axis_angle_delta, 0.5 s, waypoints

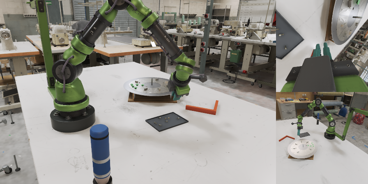R 420 -135 72, 36 52 -77, 19 77 61, 13. Camera -172 -743 401, 51 79 -35, 84 -54 1

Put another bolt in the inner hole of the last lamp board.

position: -4.9 -2.8 -1.3; rotation: 0.11 0.99 -0.10 32.9
